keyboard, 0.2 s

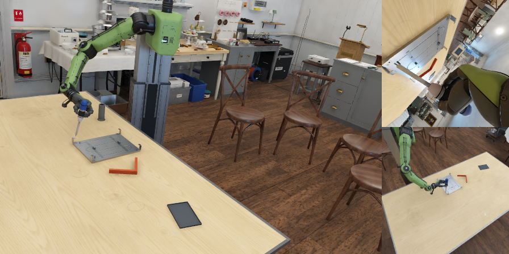R -462 723 1624, 14 7 -99, 97 21 15, 25, tips 16 29 123, 23 69 125, 7 69 124, -10 43 56. Base. Camera 1657, 6 40 91, 99 -15 0

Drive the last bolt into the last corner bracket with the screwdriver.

> d8 f8 s8 k1 e3 x15
